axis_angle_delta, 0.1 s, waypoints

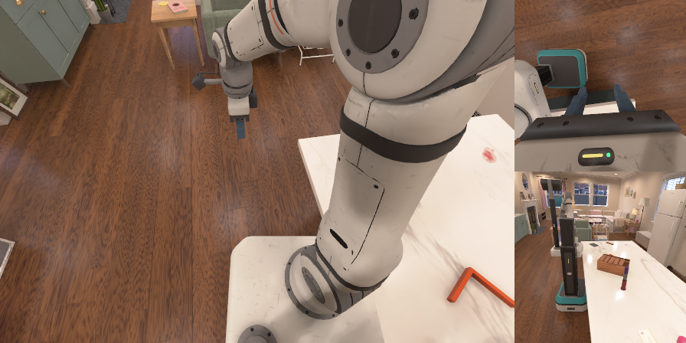R 433 196 294, 0 0 -100, 100 8 0, 50. Base. Head 0 58. Camera -7 150 759, 53 0 -85, 0 -100 0

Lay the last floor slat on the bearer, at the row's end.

position: 0.4 -1.0 0.0; rotation: -0.02 -0.02 -1.00 1.5
base: 0.0 0.0 -1.7
